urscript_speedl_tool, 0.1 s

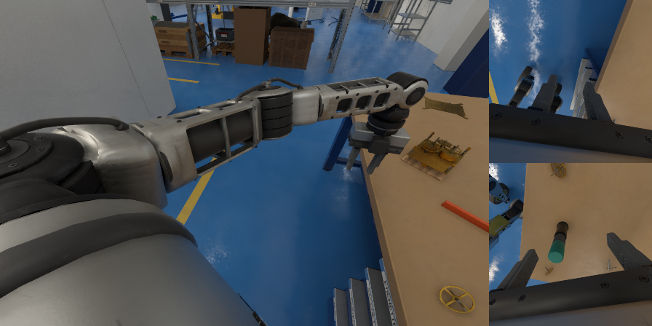R 489 235 -66, 0 100 1, 97 0 23, 108. L 321 368 352, 0 100 -8, 94 -3 -33, 42. Base. Head 42 45. Camera 502, 0 71 71, 100 0 0

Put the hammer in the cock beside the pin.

speedl(in_tool([0.052, 0.002, 0.000, 0.02, -0.08, -0.14]), a=5) # right
rq_move(4) # right
speedl(in_tool([0.016, -0.059, -0.002, 0.01, 0.00, -0.15]), a=5) # left
rq_move(158) # left
set_base([0.000, 0.000, -0.39])
set_head([0.00, 0.00])
